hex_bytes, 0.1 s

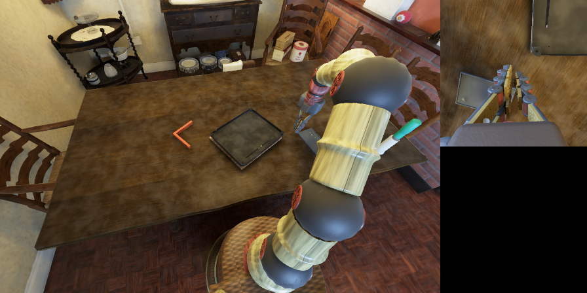R 389 673 587, -4 100 -8, -67 3 74, 6. Base. Camera 1528, 0 82 57, 100 0 0

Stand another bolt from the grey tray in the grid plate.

91D86D80C82084D866F4B800800800
